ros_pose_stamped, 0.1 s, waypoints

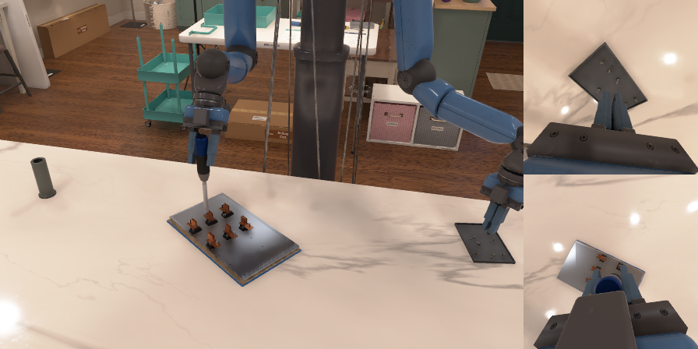R 480 -196 211, 51 0 -86, 0 -100 0, 35. L 360 491 52, 14 -15 -98, 61 79 -3, 7. Camera 1369 166 747, -83 -20 -52, -24 97 0
right_pose: {position: {x: 0.4796, y: -0.1959, z: 0.2110}, orientation: {x: 0.964, y: 0.001, z: 0.264, w: 0.001}}
right_gripper: {position: 0.0350}
left_pose: {position: {x: 0.3597, y: 0.4914, z: 0.0524}, orientation: {x: 0.321, y: 0.941, z: -0.047, w: 0.093}}
left_gripper: {position: 0.0075}

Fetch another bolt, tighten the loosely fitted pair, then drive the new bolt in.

right_pose: {position: {x: 0.4796, y: -0.1956, z: 0.2114}, orientation: {x: 0.965, y: -0.001, z: 0.263, w: -0.006}}
right_gripper: {position: 0.0004}
left_pose: {position: {x: 0.3601, y: 0.4988, z: 0.0390}, orientation: {x: 0.336, y: 0.937, z: -0.029, w: 0.090}}
left_gripper: {position: 0.0088}
